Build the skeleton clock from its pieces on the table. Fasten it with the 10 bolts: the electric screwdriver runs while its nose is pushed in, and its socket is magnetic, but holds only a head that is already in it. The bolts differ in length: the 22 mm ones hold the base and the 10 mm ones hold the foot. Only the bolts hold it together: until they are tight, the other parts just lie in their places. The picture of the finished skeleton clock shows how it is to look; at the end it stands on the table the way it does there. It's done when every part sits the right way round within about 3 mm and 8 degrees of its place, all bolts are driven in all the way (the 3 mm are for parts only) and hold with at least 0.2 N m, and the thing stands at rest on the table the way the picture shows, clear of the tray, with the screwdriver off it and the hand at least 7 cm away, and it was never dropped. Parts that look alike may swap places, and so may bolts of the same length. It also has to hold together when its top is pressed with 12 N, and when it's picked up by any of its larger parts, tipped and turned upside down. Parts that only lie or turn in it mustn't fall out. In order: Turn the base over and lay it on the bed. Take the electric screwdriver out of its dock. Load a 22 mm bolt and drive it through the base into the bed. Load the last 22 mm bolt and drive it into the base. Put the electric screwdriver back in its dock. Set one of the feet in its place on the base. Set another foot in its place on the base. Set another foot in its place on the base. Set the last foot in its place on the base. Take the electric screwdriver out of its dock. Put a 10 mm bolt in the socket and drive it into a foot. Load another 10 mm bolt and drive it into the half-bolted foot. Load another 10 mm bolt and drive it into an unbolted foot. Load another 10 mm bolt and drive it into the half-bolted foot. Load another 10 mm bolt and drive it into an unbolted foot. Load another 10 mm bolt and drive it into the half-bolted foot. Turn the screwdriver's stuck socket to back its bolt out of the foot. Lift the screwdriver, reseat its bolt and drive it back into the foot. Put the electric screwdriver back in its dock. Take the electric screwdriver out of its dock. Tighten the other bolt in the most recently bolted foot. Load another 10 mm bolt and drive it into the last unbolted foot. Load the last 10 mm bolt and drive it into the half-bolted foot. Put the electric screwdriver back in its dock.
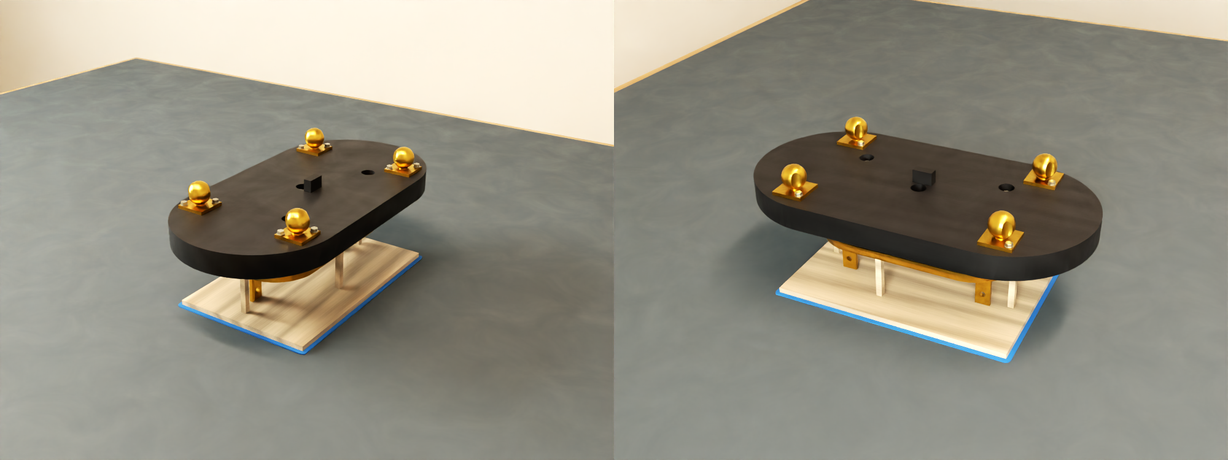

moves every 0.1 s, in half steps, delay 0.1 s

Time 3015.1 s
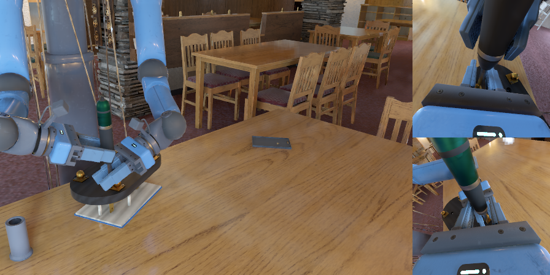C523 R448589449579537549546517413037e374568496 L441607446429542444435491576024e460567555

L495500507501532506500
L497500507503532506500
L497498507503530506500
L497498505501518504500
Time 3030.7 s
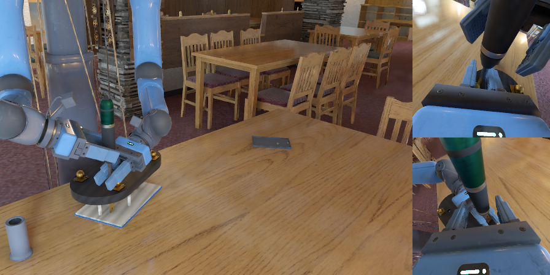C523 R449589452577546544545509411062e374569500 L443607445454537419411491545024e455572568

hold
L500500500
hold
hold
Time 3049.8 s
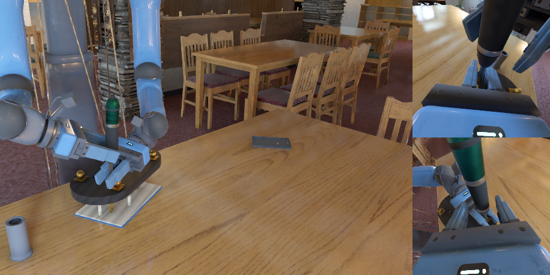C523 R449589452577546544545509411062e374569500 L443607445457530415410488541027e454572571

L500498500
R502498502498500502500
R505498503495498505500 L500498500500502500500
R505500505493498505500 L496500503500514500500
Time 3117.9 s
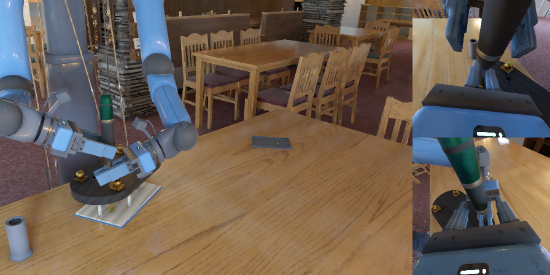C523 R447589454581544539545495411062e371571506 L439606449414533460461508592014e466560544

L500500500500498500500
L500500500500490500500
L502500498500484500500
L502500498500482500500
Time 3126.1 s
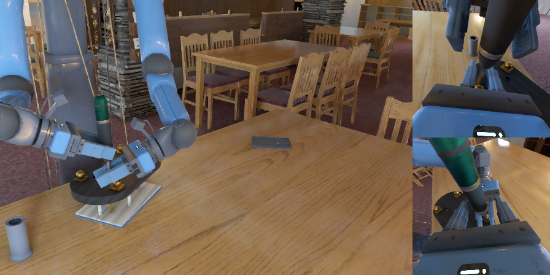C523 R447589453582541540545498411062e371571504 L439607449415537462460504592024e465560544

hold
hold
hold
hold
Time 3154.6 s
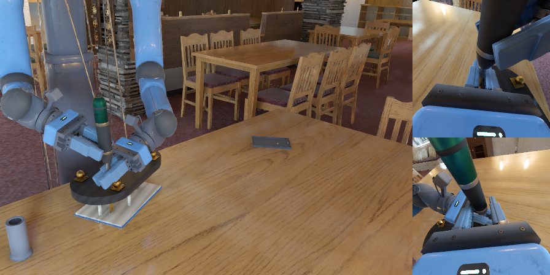C523 R446589450590538479472512405038e359574535 L441607445443539428423503563014e457570563

R499498494502502500500 L504498501495482497500
R500498498 L507498503495482497500
R498498500 L505498503497484494500
L505498503497484494500
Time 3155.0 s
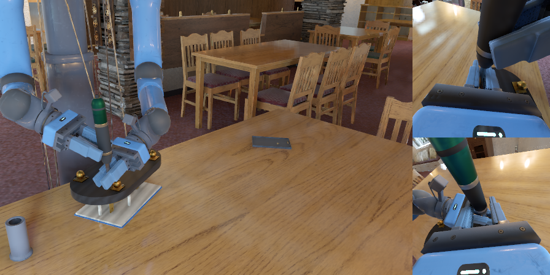C523 R445589449590538479472513405038e360574534 L442607444452539421415504553014e455571567

L507498505497484496500
L507498505498484498500
L505498505498488498500
hold
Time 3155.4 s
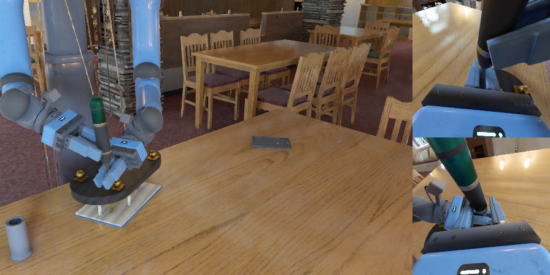C523 R445589450590538479472513405038e359574534 L442607444462539416410506543014e454572571

L503498506
L503498506500500498500
hold
L503498506
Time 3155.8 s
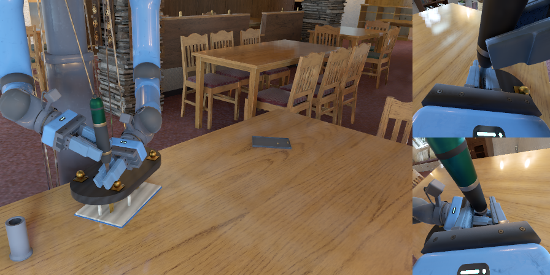C523 R445589450590538479472513405038e360574534 L443607444463538416410506542014e453572572

hold
hold
hold
hold
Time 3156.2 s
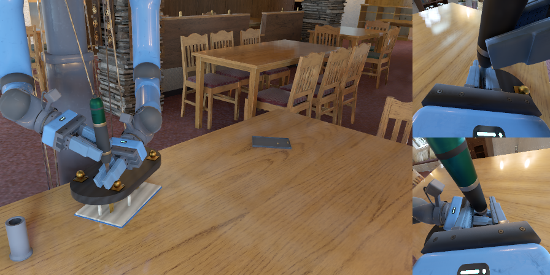C523 R445589450590538479472513405038e360574534 L443607444463539416410506542014e453572572

hold
hold
hold
hold
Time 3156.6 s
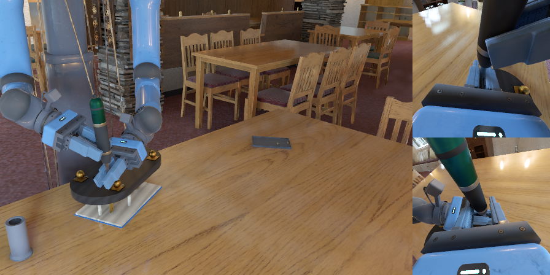C523 R445589450590538479472513405038e360574534 L443607444463539416410506543014e453572572

hold
hold
hold
hold
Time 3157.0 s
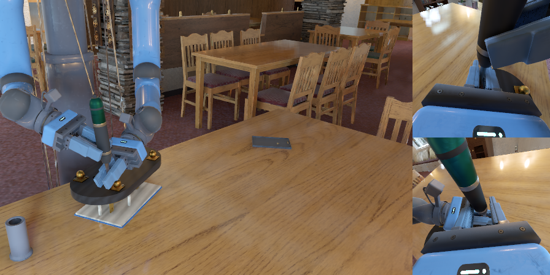C523 R445589449590538479472513405038e360574534 L443607444463539416410506543014e453572572

hold
hold
hold
hold
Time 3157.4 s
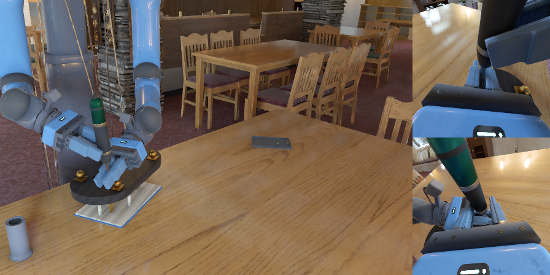C523 R445589449590538479472513405038e360574534 L443607444463538415410506542014e453572572

hold
hold
hold
hold
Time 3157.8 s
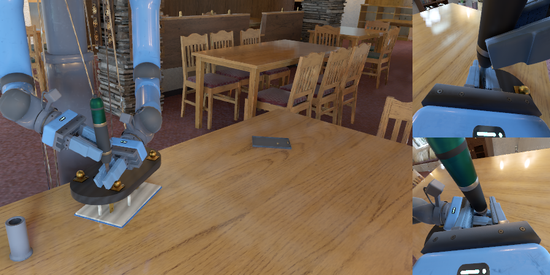C523 R445589450590538479472513405038e360574534 L443607444463538415410506542014e453572572

hold
hold
hold
hold
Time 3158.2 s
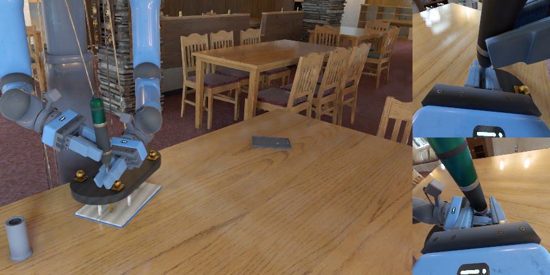C523 R445589450590538479472513405038e360574534 L443607444463538415409506542014e453572572

hold
hold
hold
hold
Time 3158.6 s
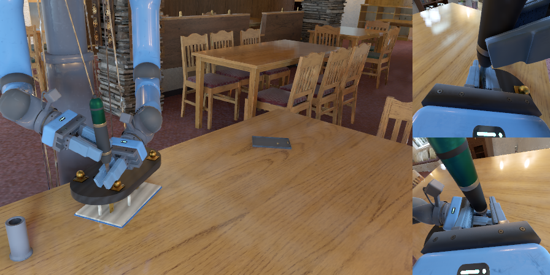C523 R445589449590538479472513405038e360574534 L443607444463539415410506542014e453572572

hold
L501498506500500498515
L501498504500500498510
R500500500
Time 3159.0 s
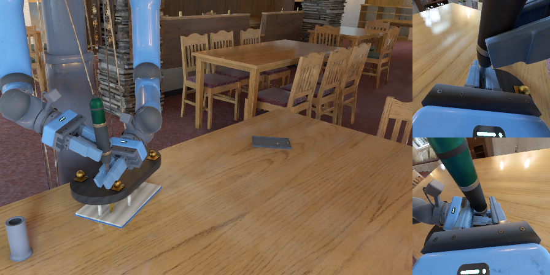C523 R445589449590538479472513405038e360574534 L443607444463539415410506542014e453572572

R502500502
R502500502498500502500 L501500506500502500500
L499500504502514500500
L494500503502526502500
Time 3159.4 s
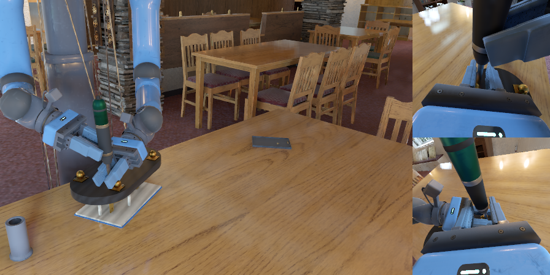C523 R446589450590539478472512405037e360574534 L443607445461539416411506544024e453573572

R500500502 L492498501502532502500
R500498502498500500500 L492498503502532502500
L493498505502532502500
R500500502 L491500507502532502500
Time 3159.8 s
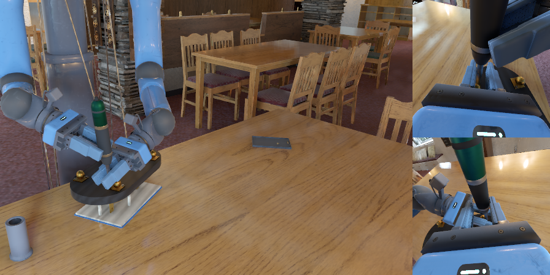C523 R446588450589539478472511405037e359574534 L441607446443540428423504564024e456571565

L493500507502532502500
L495500507504532501500
L497500507504532501500
L495500507502532502500
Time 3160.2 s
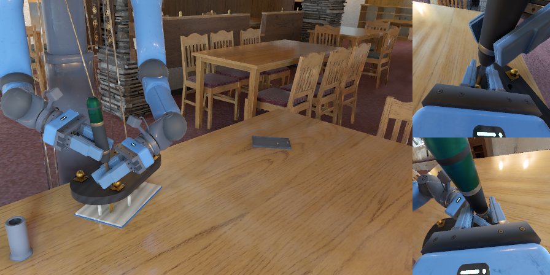C523 R446589450589539478472511405037e359574534 L440607447427540445441502581024e460567555

L495498507502532502500
L497498507502528500500
L499498504502516500476
hold
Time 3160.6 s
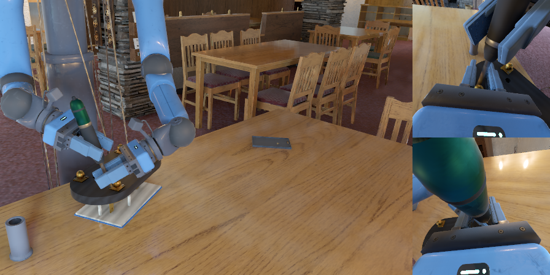C523 R446589450589539478472511405037e359574534 L439607448416540462459501591024e465561544

hold
hold
L500500500500500500500
R500500502 L501498496
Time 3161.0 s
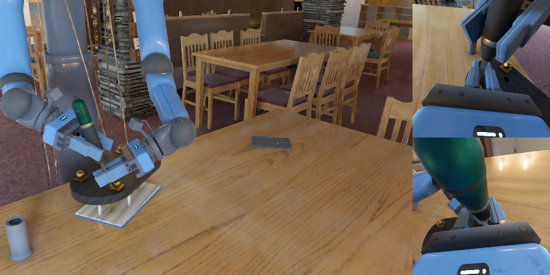C523 R446589450589539478472511405038e359574534 L439607449416540464461501592014e465560543

hold
hold
hold
hold
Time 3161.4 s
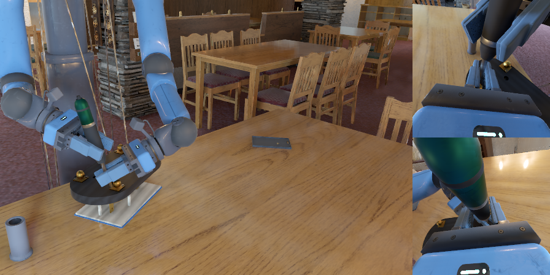C523 R446589450589539478472511405038e359574534 L439607450416540464461501592013e465560543

hold
hold
hold
hold
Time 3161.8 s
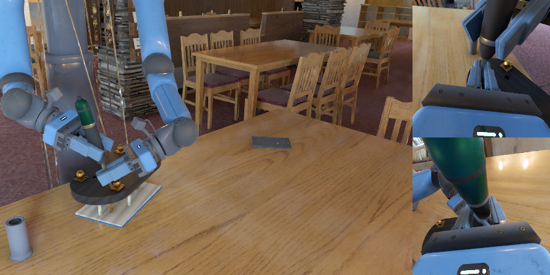C523 R446589449589539478471511405038e360574534 L440607449416539463461502592010e466560543

hold
R498500502502500500500 L491502493504492499500
R500500502504500499500 L491502491504484499500
R501500504500500500500 L490502489502482500500
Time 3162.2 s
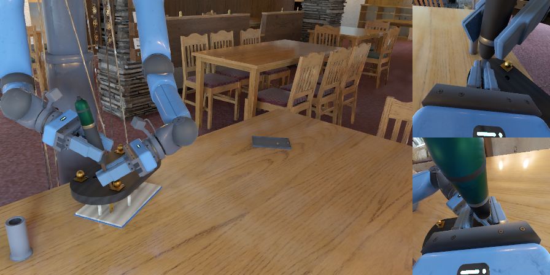C523 R446589449589539478471512405038e360574534 L440607449417540461458503591009e465561544

R501498506 L490500489502482502500
R501498508496500501500 L492502489504482501500
L492502489504482501500
R499498506500498500500 L492502487504480499500
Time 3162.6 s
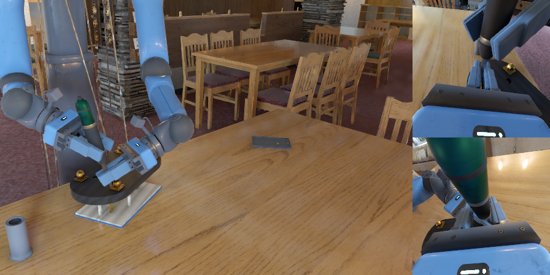C523 R446589449589539477471511405039e359574534 L441607449422539451448504585010e463565551

R498500502502498500500 L492502487504480499500
R496500503504498499500 L492502487504482501500
R496500501504500499500 L492502487504482501500
L494502487504482501500
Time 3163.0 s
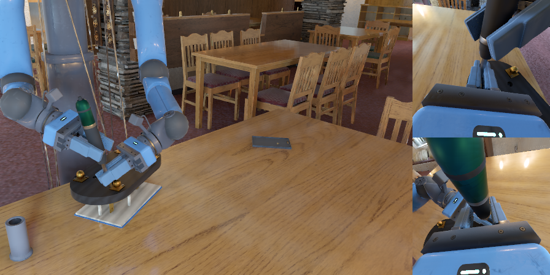C523 R446589449590539479472513405039e360574533 L441607448429539441438505578010e460568557

R497500505498500500500 L494502487504482501500
R497498509496500501500 L494502487503482504500
R497498509496498501500 L494504487503480504500
R497500507500498500500 L496504484504480501500
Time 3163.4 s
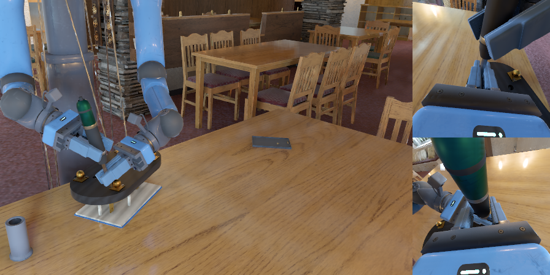C523 R446589449589539477471512405039e360574534 L442607448437539433429506570010e458570562

R498500502 L494504485504482499500
R500500500504500497500 L492504485504482499500
R502500498 L492502487502482500500
R504498501 L492502487500484500500
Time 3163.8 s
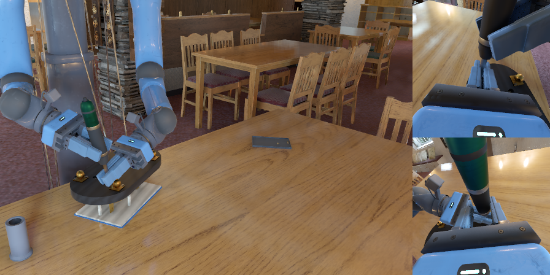C523 R445589449590539478471514405038e360574534 L443607447447540425420505559009e456571567

R505498503498498500500 L494502487500484500500
L494502487500484498500
R500500502500498500500 L494504485502484498500
L494504485502484498500
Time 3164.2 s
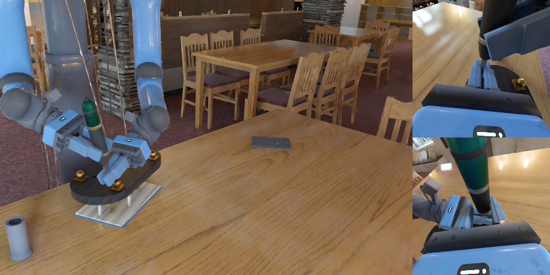C523 R446588449590539478471513405039e360574534 L443607447457539419413506549009e454572571

R500498502 L496504484500486500500
R500498502
hold
hold
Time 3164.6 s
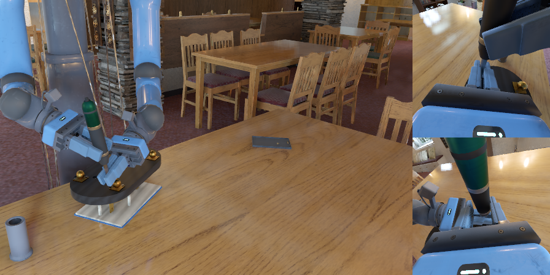C523 R446588449590539478471514405038e360574533 L444607447462539416410506543009e453573573

hold
hold
L494504485502498500500
hold
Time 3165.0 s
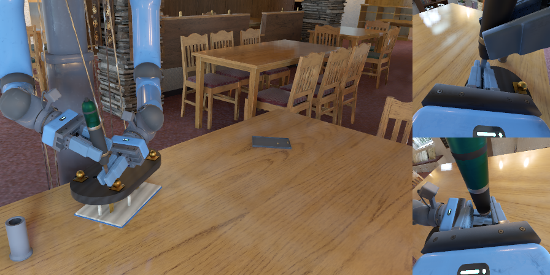C523 R446588449590539478471514405038e360574533 L444607447463539415410507542009e453573574

hold
hold
hold
hold
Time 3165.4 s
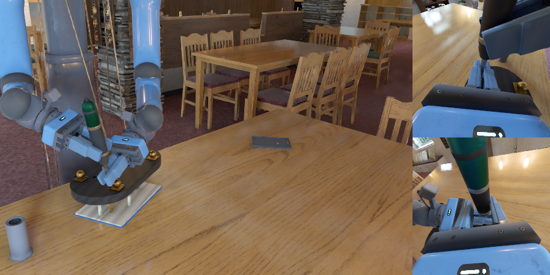C523 R445588449590539478471514405038e360574533 L444607447463539415410507542009e453573574

hold
hold
hold
hold
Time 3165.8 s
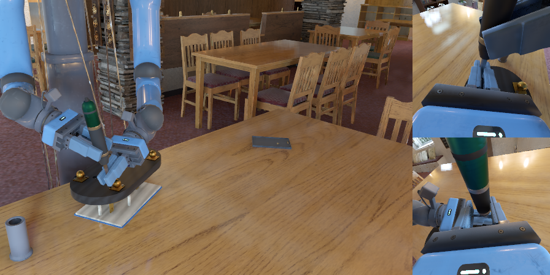C523 R446588449590539478471514405039e360574533 L444607447463539415410507543009e453573574

hold
hold
hold
hold
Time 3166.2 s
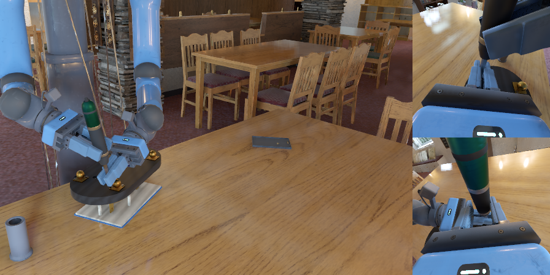C523 R446588449590539478471514405038e360574533 L444607447463539416410507543009e453573573

hold
hold
hold
hold
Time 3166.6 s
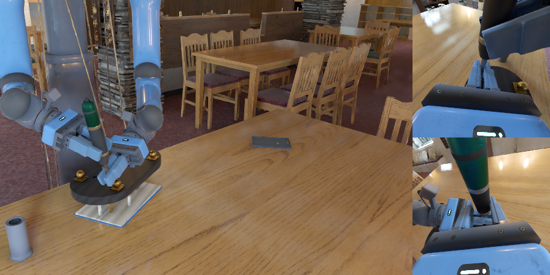C523 R445588449590538478471514405039e360574533 L444607446464539415410507542009e453573574

hold
hold
hold
hold
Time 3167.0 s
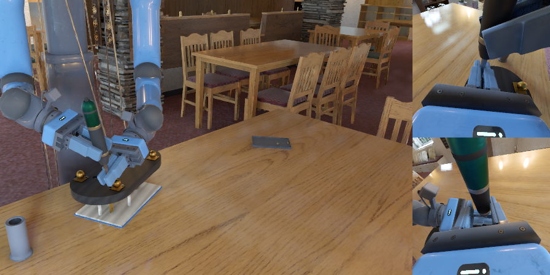C523 R445588449590538478471514405038e360574533 L444607447463539415410507542009e453573574

hold
hold
hold
hold
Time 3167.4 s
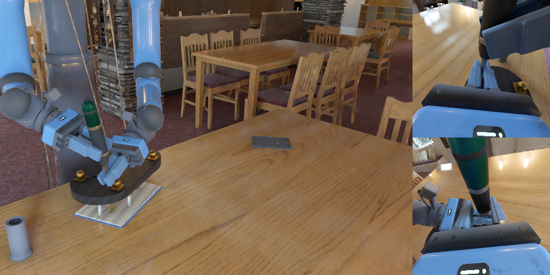C523 R446588449590539478471514405038e360574533 L444607447463539416410507543009e453573573

hold
hold
hold
hold
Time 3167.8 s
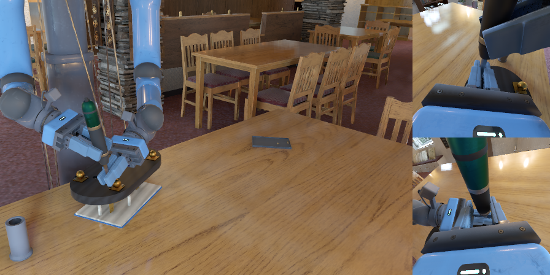C523 R446588449590539478471514405038e360574533 L444607447463539416410507543009e453573573

hold
hold
L494504485502498500515
R500502502500494500500
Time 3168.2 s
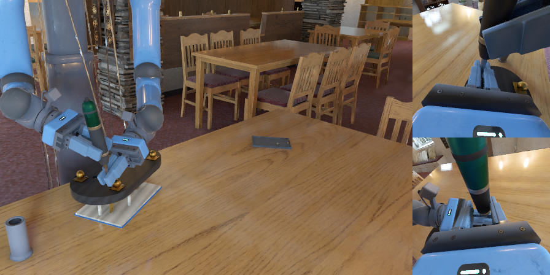C523 R446588449590539478471514405039e360574533 L444607447463539415410507542009e453573574

R502502502500486500500
R502502498500482500500
R502500500500482502500 L500500500
R504500501500482502500 L499500506502510502500
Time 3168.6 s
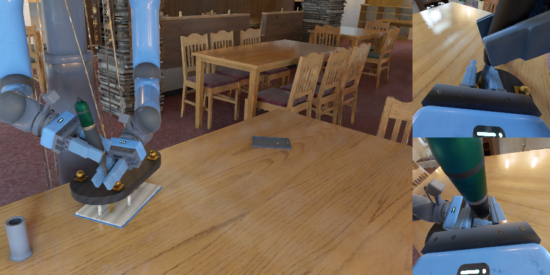C523 R446589449591539487480514403037e361574530 L442608444464540416410507542025e453572572

R504498501500482500500 L495500509505524503500
R502500502500482500500 L493500505505530503500
R500500500500484500500 L492500503505532503500
R502502500502484502500 L492500503505532503500
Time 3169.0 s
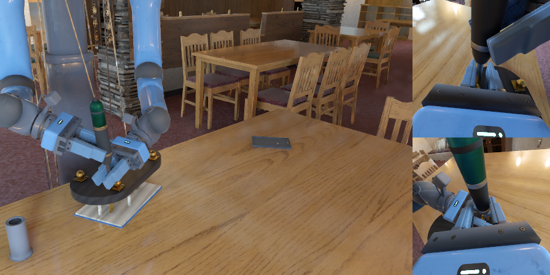C523 R446589449592539500494514401037e364574524 L442608446449541424418504557025e455572568

R502502500502482502500 L493498505505532503500
R502500502500486500500 L495498507505532505500
L495500507505532505500
L495500507505530503500
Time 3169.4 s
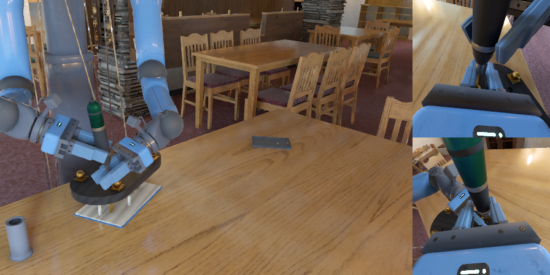C523 R447589449591539509504514401037e366574518 L440607446431541440434499575024e459568558

L495498509505532503500
L495498509505532503500
L497498509505530503500
L499498506505522503500
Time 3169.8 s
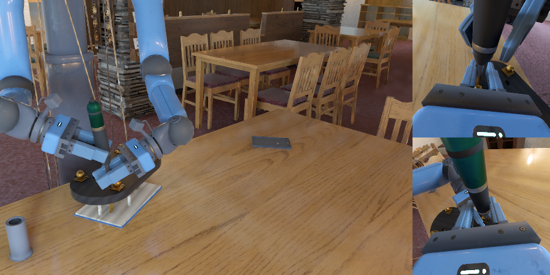C523 R447589449591539509504514401037e366574518 L439607448418540459454495589024e464562546

hold
hold
L498500502500500498476
hold
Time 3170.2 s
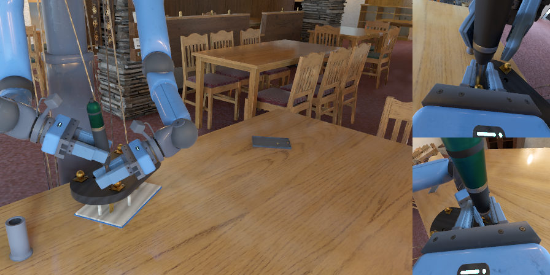C523 R447589449591539509504515401037e366574518 L439607449415540466460494591024e466559541

L500498500500500500500
L498500500
hold
L496500503
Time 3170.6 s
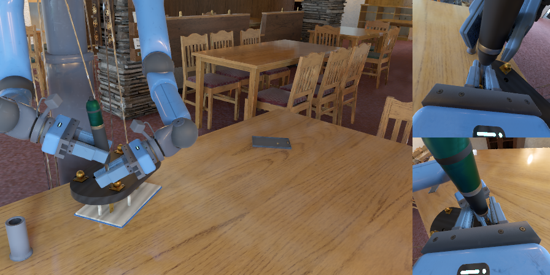C523 R447589449591539510504515401037e366574518 L439607448415540465460494591014e466559541

hold
hold
hold
hold
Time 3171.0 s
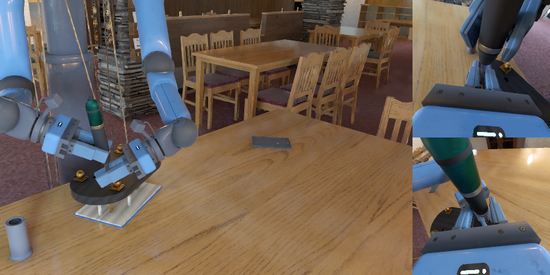C523 R447589449591540509504514401037e366574518 L440607448415540466460494591014e466559541

hold
hold
R498500498 L496500501500498502500
R498500498502500500500 L496502499500492500500
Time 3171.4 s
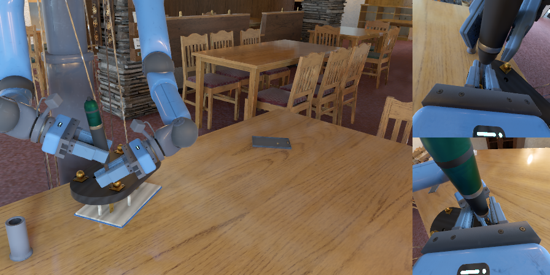C523 R447589449591540509504514401037e366574518 L440607448415540465460494591014e466559541

R498498498504500499500 L497502496500486500500
R498498500500500500500 L497500496498484500500
R498498502 L497500496498486500500
R501498504496500501500 L499500496498484500500
